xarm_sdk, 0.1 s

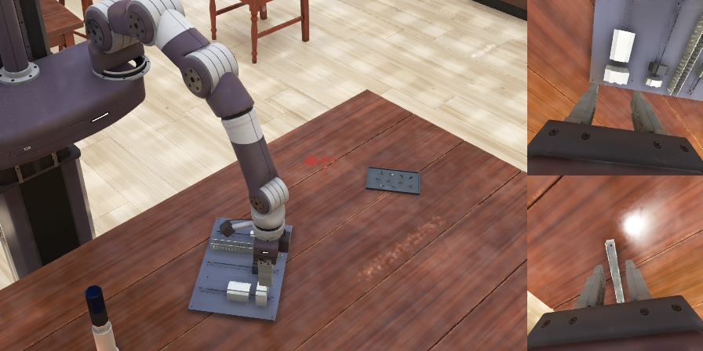R 416 -382 70, -1 1 -100, 37 93 0, 34. L 513 226 106, 0 0 -100, -62 78 0, 53. Base. Camera 1251 -468 1218, -57 52 -64, 67 74 1
right.set_servo_cartesian([416.4, -382.2, 70.2, 179.8, -0.7, 158.6])
right.set_gripper_position(310)
left.set_servo_cartesian([513.0, 225.5, 106.0, 179.8, 0.1, -141.6])
left.set_gripper_position(481)
base.move(0.0, 0.0, 0.0)

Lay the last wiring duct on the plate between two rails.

right.set_servo_cartesian([422.6, -391.5, 60.1, 179.9, 0.0, 157.3])
left.set_servo_cartesian([513.0, 225.7, 105.9, 179.8, -0.1, -141.6])
base.move(0.0, -0.2, 0.0)
